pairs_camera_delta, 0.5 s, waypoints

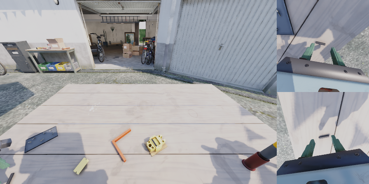R 726 315 427, 0 83 55, -31 -52 79, 55. L -561 335 374, 0 83 55, 49 48 -73, 55. Base. Camera 559, 0 -83 -56

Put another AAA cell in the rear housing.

R: position x=+0 y=-2 z=+0 rotation rx=+0.2 ry=+0.0 rz=+0.0 | L: position x=-19 y=+11 z=+4 rotation rx=+0.2 ry=-0.2 rz=+0.2 | base forward=+0 left=+0 turn_left=+0.0
